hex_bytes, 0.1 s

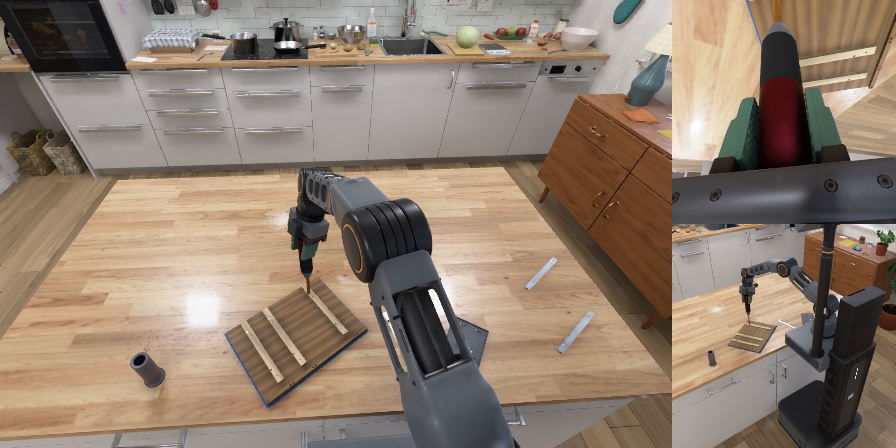R -83 614 569, -20 96 -17, 62 -1 -78, 35. Base. Camera 829, 0 68 73, 100 0 0

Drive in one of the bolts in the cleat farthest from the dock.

80D7F87FD800800800BB6800800800
